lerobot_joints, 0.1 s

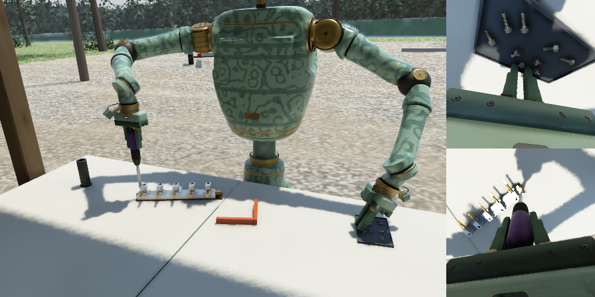R joints 79 67 -97 108 103 -86 69, 405 -351 213, 1 0 -100, 0 -100 0, 32. L joints 14 66 -55 79 117 -41 109, 330 417 18, 20 -41 -89, 90 44 0, 11. Torso joints 433. Base. Camera 1300 437 618, -84 -41 -35, -42 91 -4
{"right_j1.pos": 78.7, "right_j2.pos": 67.0, "right_j3.pos": -96.7, "right_j4.pos": 108.2, "right_j5.pos": 102.9, "right_j6.pos": -85.9, "right_j7.pos": 68.6, "right_grip.pos": 29, "left_j1.pos": 14.2, "left_j2.pos": 66.0, "left_j3.pos": -54.8, "left_j4.pos": 78.7, "left_j5.pos": 117.3, "left_j6.pos": -41.0, "left_j7.pos": 108.6, "left_grip.pos": 10, "t1.pos": 432.7, "forward.pos": 0.0, "left.pos": 0.0, "turn_left.pos": 0.0}

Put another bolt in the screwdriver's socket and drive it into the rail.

{"right_j1.pos": 77.9, "right_j2.pos": 66.6, "right_j3.pos": -96.7, "right_j4.pos": 107.5, "right_j5.pos": 102.0, "right_j6.pos": -85.0, "right_j7.pos": 68.2, "right_grip.pos": 0, "left_j1.pos": 14.1, "left_j2.pos": 66.0, "left_j3.pos": -54.9, "left_j4.pos": 78.7, "left_j5.pos": 117.3, "left_j6.pos": -40.9, "left_j7.pos": 108.6, "left_grip.pos": 0, "t1.pos": 432.7, "forward.pos": 0.0, "left.pos": 0.0, "turn_left.pos": 0.0}
